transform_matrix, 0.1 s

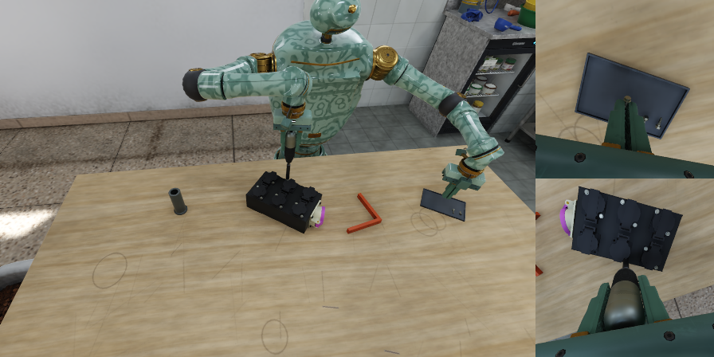R 446 -174 237, 6 -1 -100, -16 -99 0, 34. L 554 397 49, -1 -6 -100, 49 87 -6, 3. Base. Camera 1116 -328 797, -69 8 -72, 12 99 1
right matrix: 0.984 -0.165 0.061 0.446 -0.164 -0.986 -0.008 -0.174 0.061 -0.002 -0.998 0.237; gripper: 0.034
left matrix: -0.872 0.489 -0.014 0.554 0.489 0.870 -0.059 0.397 -0.016 -0.058 -0.998 0.049; gripper: 0.003
base: 0.000 0.000 0.000

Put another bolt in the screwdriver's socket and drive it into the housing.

right matrix: 0.985 -0.164 0.062 0.446 -0.164 -0.986 -0.009 -0.171 0.063 -0.001 -0.998 0.272; gripper: 0.024
left matrix: -0.968 0.250 -0.034 0.543 0.251 0.940 -0.231 0.356 -0.026 -0.232 -0.972 0.061; gripper: 0.004
